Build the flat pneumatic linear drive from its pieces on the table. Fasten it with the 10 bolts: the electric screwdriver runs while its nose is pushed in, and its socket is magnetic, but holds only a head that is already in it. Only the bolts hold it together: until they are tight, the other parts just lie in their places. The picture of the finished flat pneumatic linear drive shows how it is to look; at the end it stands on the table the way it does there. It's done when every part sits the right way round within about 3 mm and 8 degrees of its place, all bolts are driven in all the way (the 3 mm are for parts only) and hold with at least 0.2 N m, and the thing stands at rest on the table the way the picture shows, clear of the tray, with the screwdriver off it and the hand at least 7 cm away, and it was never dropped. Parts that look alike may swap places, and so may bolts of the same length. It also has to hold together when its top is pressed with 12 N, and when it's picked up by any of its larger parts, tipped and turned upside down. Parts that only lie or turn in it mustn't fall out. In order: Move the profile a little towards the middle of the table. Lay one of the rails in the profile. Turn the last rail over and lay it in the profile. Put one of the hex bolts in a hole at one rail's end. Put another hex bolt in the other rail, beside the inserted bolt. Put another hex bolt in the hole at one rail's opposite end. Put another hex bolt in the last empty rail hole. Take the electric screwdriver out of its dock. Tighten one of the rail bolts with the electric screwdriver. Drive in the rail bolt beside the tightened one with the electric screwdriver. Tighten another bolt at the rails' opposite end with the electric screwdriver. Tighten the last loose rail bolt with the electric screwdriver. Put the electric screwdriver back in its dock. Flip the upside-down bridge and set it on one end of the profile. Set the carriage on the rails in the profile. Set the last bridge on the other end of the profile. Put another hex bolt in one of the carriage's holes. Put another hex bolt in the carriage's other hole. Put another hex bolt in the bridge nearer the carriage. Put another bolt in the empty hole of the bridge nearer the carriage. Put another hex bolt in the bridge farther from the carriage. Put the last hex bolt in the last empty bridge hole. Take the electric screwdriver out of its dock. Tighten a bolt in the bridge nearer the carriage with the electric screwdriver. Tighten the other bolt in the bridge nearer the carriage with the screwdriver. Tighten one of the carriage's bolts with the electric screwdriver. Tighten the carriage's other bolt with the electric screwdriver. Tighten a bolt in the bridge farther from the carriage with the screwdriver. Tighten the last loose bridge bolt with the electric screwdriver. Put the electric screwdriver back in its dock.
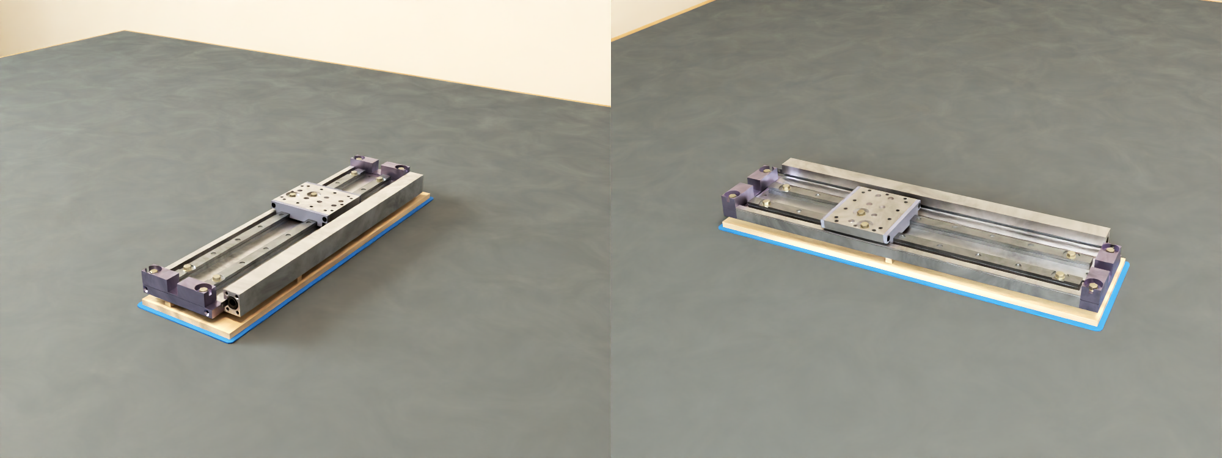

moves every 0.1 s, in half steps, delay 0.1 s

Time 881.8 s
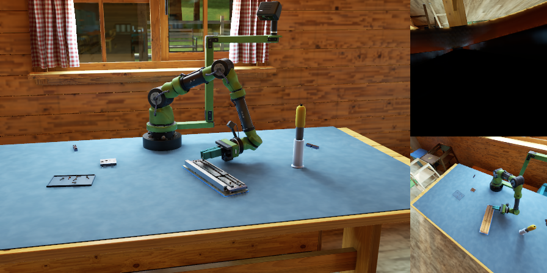C516 R497633641412510454546502411006e518556681

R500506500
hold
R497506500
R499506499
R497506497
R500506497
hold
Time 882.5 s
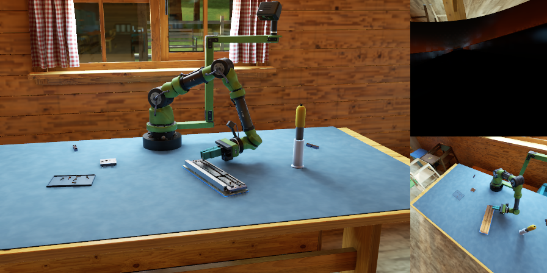C516 R497633641412511454547502412006e517556681

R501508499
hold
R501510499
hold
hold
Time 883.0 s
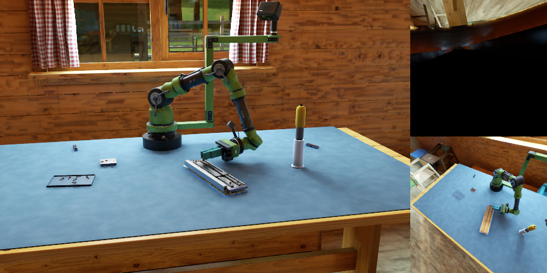C516 R497633641412511454546502411006e518556681

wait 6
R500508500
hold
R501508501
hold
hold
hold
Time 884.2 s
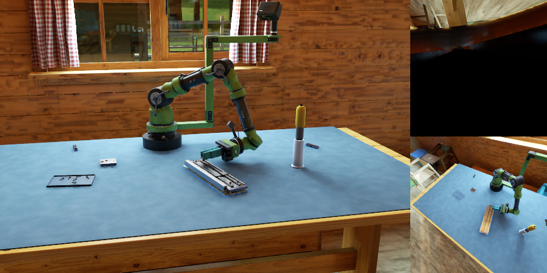C516 R497633641412511454546502411006e518556681

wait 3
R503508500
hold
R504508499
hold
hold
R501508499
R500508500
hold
